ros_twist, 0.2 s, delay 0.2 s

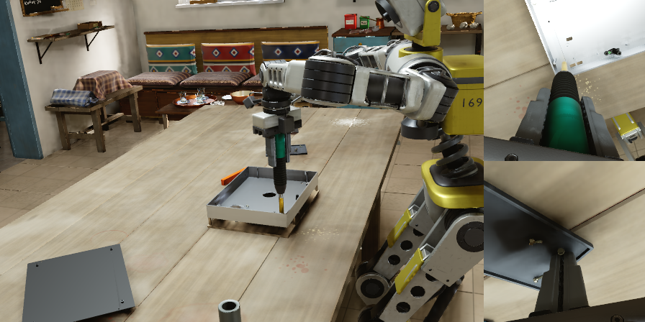R 482 -437 19, 31 -19 -93, 53 85 0, 2. L 381 160 201, 1 -1 -100, -72 -69 0, 31. Base. Camera 238 1359 647, 18 -92 -34, -98 -16 -7

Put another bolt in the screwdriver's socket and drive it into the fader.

right_twist: {linear: {x: 0.000, y: 0.000, z: 0.000}, angular: {x: 0.00, y: 0.00, z: 0.00}}
right_gripper: {position: 0.000}
left_twist: {linear: {x: 0.005, y: 0.005, z: 0.000}, angular: {x: 0.00, y: 0.00, z: 0.00}}
left_gripper: {position: 0.000}
cmd_vel: {linear: {x: 0.000, y: 0.000}, angular: {z: 0.00}}
